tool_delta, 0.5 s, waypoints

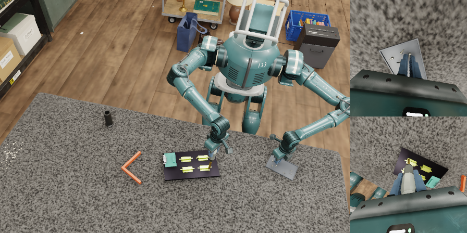R 216 1162 707, 0 100 0, -73 1 -68, 27. L 589 1344 771, 0 100 0, 89 0 45, 7. Base. Camera 1359, 3 79 62, 100 -3 0

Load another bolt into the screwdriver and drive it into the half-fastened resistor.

R500499504500500500473 L501500502500500500497 B500500500
